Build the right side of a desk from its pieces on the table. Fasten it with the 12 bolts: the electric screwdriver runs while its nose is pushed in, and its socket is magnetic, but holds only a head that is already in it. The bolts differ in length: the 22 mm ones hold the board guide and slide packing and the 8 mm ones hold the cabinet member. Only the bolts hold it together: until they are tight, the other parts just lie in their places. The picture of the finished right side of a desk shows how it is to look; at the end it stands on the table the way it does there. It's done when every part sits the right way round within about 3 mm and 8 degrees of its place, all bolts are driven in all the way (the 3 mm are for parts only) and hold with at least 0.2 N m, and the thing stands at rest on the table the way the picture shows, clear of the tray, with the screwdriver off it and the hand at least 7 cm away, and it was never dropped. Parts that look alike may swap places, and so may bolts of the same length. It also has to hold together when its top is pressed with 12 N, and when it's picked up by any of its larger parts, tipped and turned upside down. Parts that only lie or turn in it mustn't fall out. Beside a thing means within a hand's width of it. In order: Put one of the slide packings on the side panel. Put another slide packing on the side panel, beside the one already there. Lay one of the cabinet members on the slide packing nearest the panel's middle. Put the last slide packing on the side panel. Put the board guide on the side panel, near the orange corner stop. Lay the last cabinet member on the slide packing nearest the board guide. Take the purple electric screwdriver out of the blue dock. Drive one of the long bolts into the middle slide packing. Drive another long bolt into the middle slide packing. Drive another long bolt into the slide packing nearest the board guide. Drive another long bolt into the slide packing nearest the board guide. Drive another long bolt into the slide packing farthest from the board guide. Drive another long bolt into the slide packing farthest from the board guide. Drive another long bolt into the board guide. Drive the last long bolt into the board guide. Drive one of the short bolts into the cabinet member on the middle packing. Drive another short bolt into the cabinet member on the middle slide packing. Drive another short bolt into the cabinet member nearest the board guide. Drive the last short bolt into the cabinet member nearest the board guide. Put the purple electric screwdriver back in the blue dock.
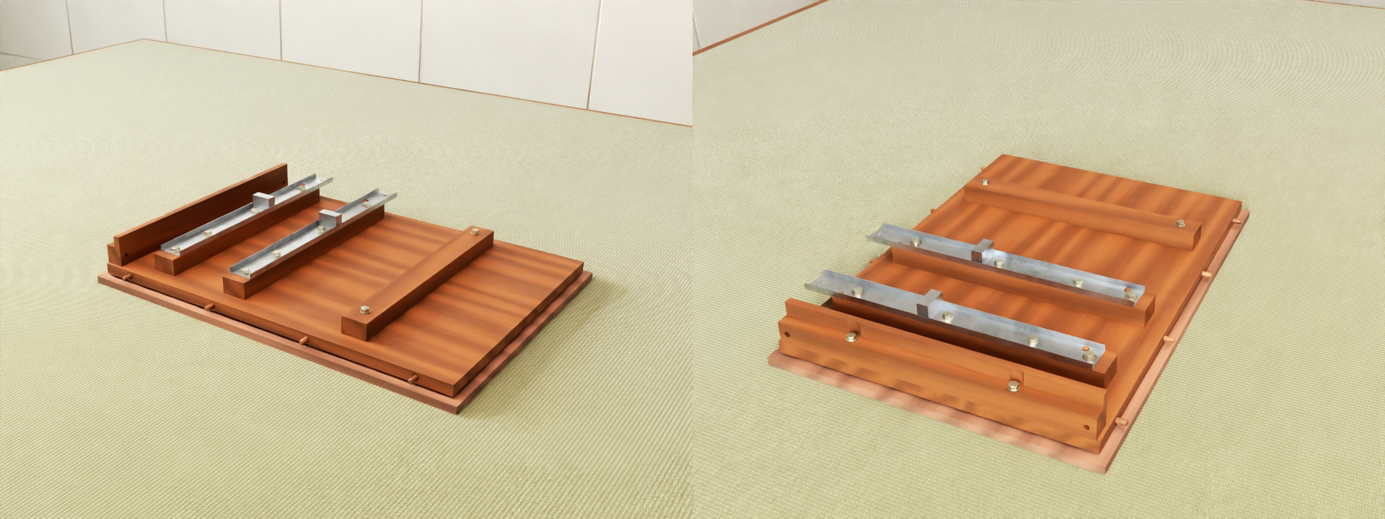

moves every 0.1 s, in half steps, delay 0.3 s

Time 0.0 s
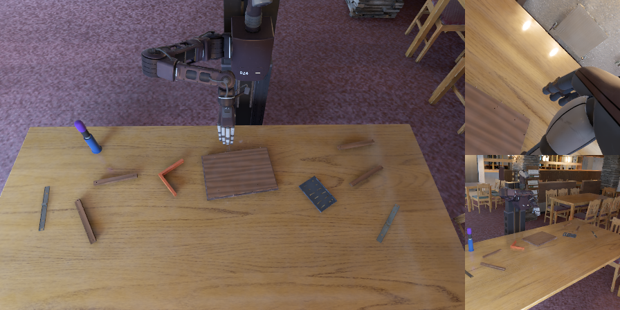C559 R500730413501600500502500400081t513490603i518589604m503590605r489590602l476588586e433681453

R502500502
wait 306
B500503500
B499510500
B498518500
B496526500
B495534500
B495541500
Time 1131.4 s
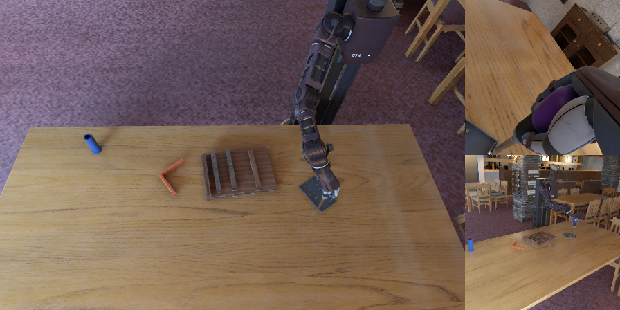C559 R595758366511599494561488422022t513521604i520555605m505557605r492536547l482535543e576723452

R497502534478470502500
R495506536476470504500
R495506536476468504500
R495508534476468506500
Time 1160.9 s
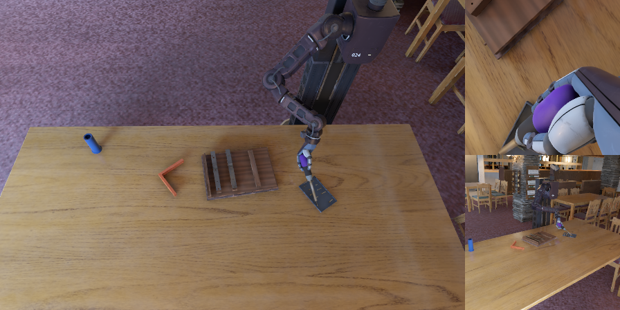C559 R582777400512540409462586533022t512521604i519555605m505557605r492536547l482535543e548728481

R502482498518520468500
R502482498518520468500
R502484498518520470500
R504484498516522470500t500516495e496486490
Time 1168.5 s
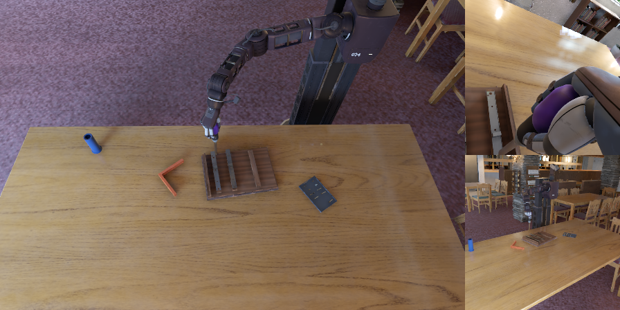C559 R482742419514599492446501416022t512521604i520554605m505557605r492536547l482535543e528694498

hold
hold
R504498500
R504506502
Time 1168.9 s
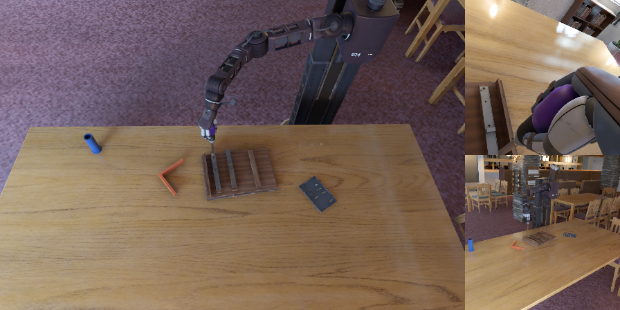C559 R481743420513599492445501417022t512521604i520554605m505557605r492536547l482535543e528694498

R502514502
R502512502
hold
R504496502500500500500
R504496502
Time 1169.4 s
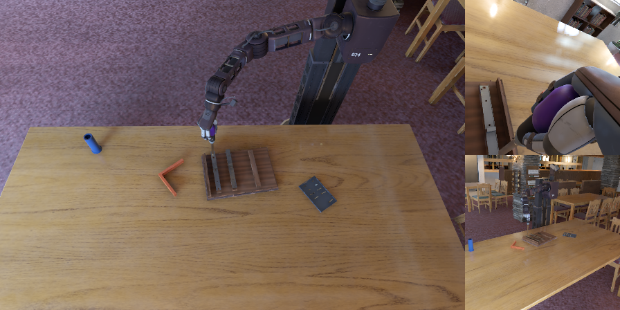C559 R481746420513599492445501417022t512521604i520554605m505557605r492536547l482535543e528695497

hold
hold
hold
hold
Rt502517496
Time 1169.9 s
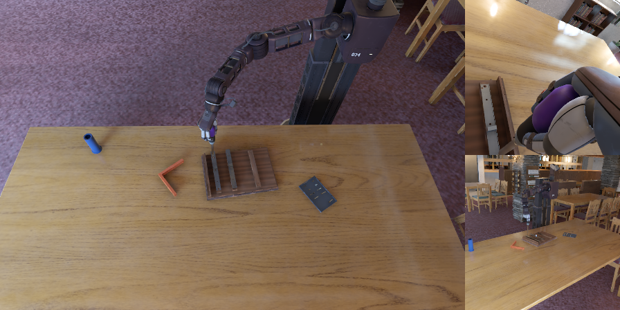C559 R481746420513599492445501417022t512521604i520554605m505557605r492536547l482535543e528696497

hold
Rt502517495
hold
Rt501516495
Rt500516495
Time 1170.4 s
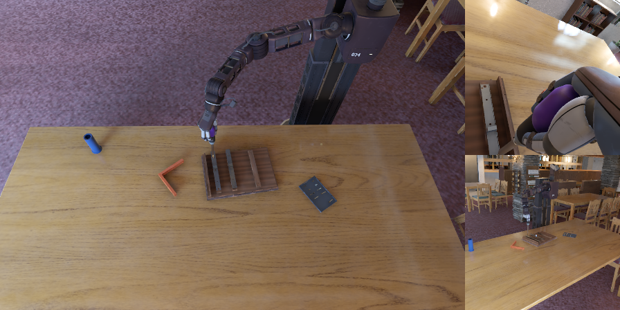C559 R481746420513599492445501417022t513521605i520554605m505557605r492536547l482535543e528696497

hold
hold
hold
hold
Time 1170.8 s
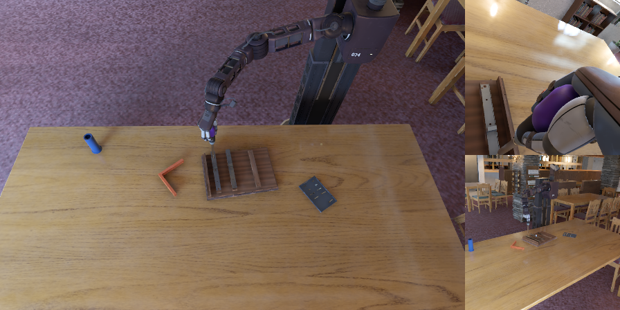C559 R481746420513599492445501417022t513521605i520554605m505557605r492536547l482535543e528696497

hold
hold
hold
hold
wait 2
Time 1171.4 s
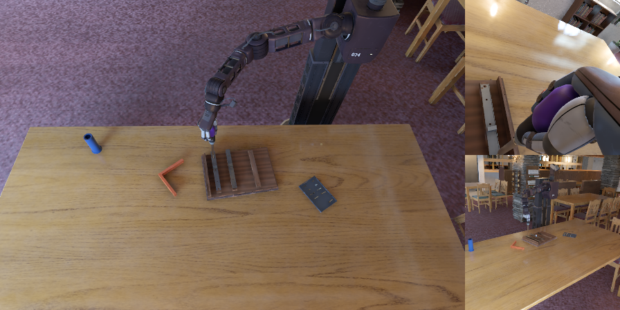C559 R481746420513599492445501417022t513521604i520554605m505557605r492536547l482535543e528696497

hold
hold
hold
Rt500516495
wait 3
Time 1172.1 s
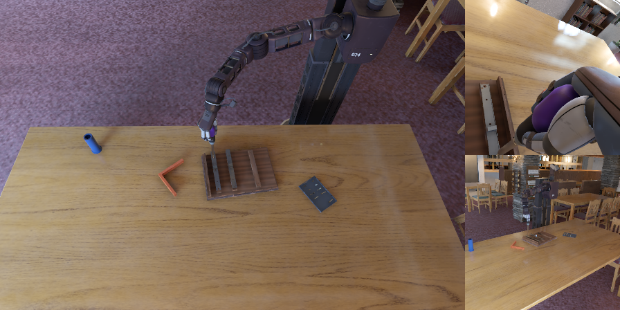C559 R481746420513599492445501417022t513521604i520554605m505557605r492536547l482535543e528696497

hold
hold
hold
hold
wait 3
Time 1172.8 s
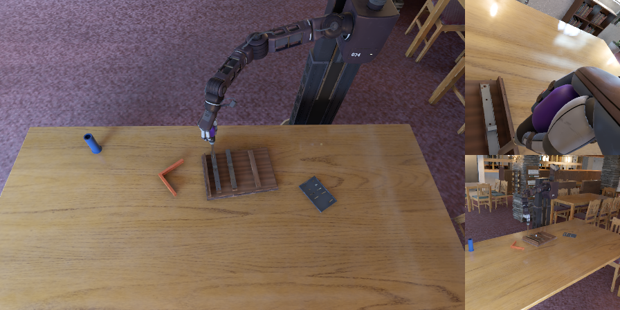C559 R481746420513599492445501417022t513521604i520554605m505557605r492536547l482535543e528696497

Rt500516496
hold
hold
hold
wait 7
